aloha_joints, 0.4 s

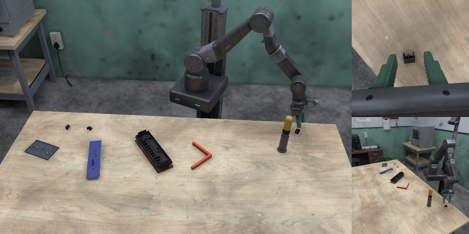R joints -94 54 79 -7 32 17, 94 617 76, 4 26 -97, 99 -15 0, 40. Torso joints 459. Base. Camera 1696 739 1344, -68 -37 -64, -46 89 -2
[-1.643, 0.951, 1.371, -0.114, 0.562, 0.303, 0.36, 0.459, 0.000, 0.000, 0.000]

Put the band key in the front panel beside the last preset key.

[-1.645, 0.969, 1.322, -0.095, 0.651, 0.286, 0.36, 0.459, 0.000, 0.000, 0.000]
